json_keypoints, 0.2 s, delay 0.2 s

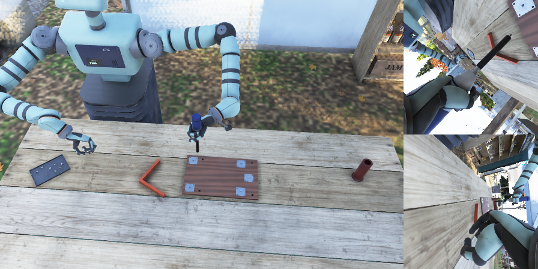R 472 -15 844, 48 16 -86, -31 95 0, 4, tips 14 27 90, 15 51 92, 5 36 62. L 492 430 1000, 96 -24 -15, 27 95 14, 0, tips 31 -55 86, 17 -29 61, 4 -28 60. Base. Camera 1201 517 1905, -63 -5 -77, -7 100 0
{"right": {"points": [414.1, -34.7, 947.0, 475.5, -27.0, 843.5, 468.1, -4.0, 843.6], "thumb": [14.2, 27.2, 90.3], "index": [14.9, 51.5, 91.7], "middle": [5.4, 36.4, 62.1]}, "left": {"points": [376.8, 459.4, 1018.0, 494.4, 439.6, 1001.2, 489.1, 420.5, 998.5], "thumb": [30.9, -54.6, 85.8], "index": [16.6, -29.0, 61.0], "middle": [4.5, -28.1, 60.1]}, "base": [0.0, 0.0, 0.000]}

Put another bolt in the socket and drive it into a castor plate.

{"right": {"points": [424.6, -100.7, 941.0, 482.6, -87.0, 836.2, 472.4, -65.4, 836.2], "thumb": [14.3, 27.3, 90.8], "index": [14.8, 51.4, 91.7], "middle": [5.3, 36.4, 62.2]}, "left": {"points": [371.7, 519.0, 995.6, 490.1, 533.2, 979.0, 490.4, 513.4, 976.2], "thumb": [28.0, -63.5, 80.3], "index": [18.1, -36.4, 41.6], "middle": [4.6, -37.1, 46.1]}}
